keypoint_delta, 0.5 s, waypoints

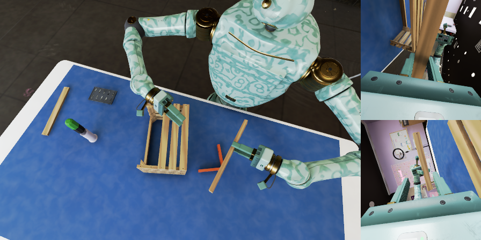R 12 595 256, 73 16 -66, -11 99 11, 56. L 221 637 167, -82 26 51, -23 -96 13, 30. Base. Camera 910, 2 92 40, 100 -2 0

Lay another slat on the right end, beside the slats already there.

R526514462516462535534464519 L419486546506452501485436513 B500500500
